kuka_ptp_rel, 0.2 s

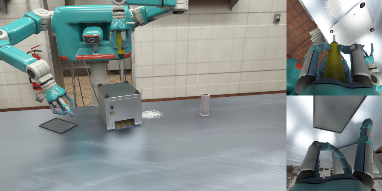R joints 65 42 -80 83 91 -47 -67, 503 -115 835, 8 45 -89, -44 82 37, 0, tips 0 -5 112, 84 0 118, 0 5 111, -75 0 122. L joints 91 51 -67 118 -77 94 103, 364 133 1086, 0 0 -100, 96 29 0, 25, tips 0 19 122, 19 0 123, 0 -20 122, -19 0 123. Torso joints 484. Base. Camera 1456 86 1229, -93 13 -33, 14 99 -2

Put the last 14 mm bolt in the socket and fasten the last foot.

R: PTP_REL {A1 -4.82, A2 2.35, A3 5.26, A4 1.19, A5 7.67, A6 3.08, A7 5.74}
L: GRIP(10.3)
L: SET_index({index_x 0.0, index_y 0.0, index_z -1.0})
L: SET_ring({ring_x 0.0, ring_y 0.0, ring_z -1.0})
